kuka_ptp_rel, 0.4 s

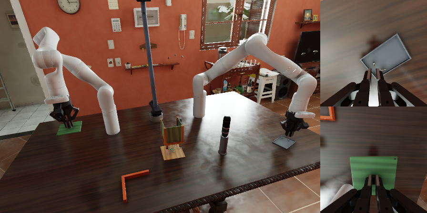R joints -98 38 -98 112 39 78 -10, 310 -513 248, -1 -1 -100, 4 -100 1, 7. L joints -26 52 21 77 -20 54 70, 525 672 53, 0 0 -100, -32 -95 0, 10. Camera 1140 -254 665, -87 22 -43, 27 96 -5

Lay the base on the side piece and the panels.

R: PTP_REL {A1 16.51, A2 -2.04, A3 2.33, A4 -1.89, A5 -1.92, A6 -0.53, A7 -1.18}
R: GRIP(0.0)
